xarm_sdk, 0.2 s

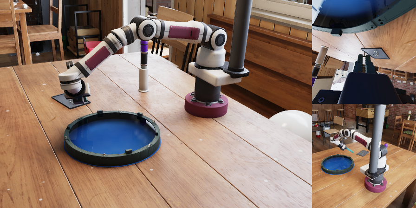R 459 -137 70, -35 -72 -60, 93 -34 -13, 6. Camera 787 1018 585, -44 -80 -41, -88 47 3
arm.set_servo_cartesian([458.5, -136.9, 69.9, -168.0, 52.0, 79.3])
arm.set_gripper_position(65)

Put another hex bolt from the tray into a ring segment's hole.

arm.set_servo_cartesian([460.8, -100.4, 76.3, -171.4, 61.3, 85.0])
arm.set_gripper_position(0)
